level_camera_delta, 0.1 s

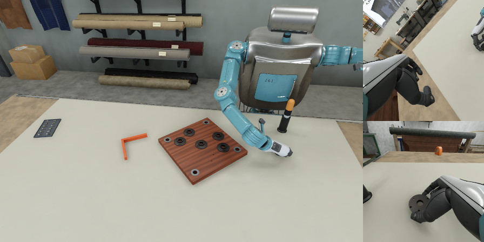R 434 776 715, 36 79 50, 81 0 -58, 36, tips 16 12 125, 15 82 126, 6 44 67. L 732 563 715, 0 100 -1, 27 1 96, 23, tips 17 -20 107, 17 -73 108, 6 -43 74. Base. Camera 1550, -2 63 78, 100 3 0

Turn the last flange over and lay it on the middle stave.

R499495499492500505485t500512499i501488499m500500497 L500500500500500500501t500500500i500500500m500500500 B500500500
